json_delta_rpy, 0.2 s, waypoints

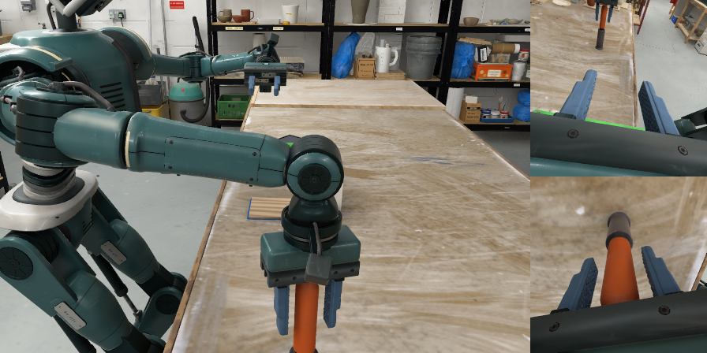R 519 -522 168, 0 -1 -100, -97 -26 0, 52. L 439 124 324, 0 -97 -23, -100 0 0, 50. Base. Camera 483 -981 560, -3 92 -39, 100 4 0

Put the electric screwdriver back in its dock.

{"right": {"position": {"x": 0.0, "y": 0.0, "z": 18.0}, "rotation": {"roll": 0.0, "pitch": -0.1, "yaw": 0.0}}, "left": {"position": {"x": -0.4, "y": -0.1, "z": 0.1}, "rotation": {"roll": -0.1, "pitch": -0.1, "yaw": -0.1}}, "base": {"forward": 0.0, "left": 0.1, "turn_left": 0.0}}
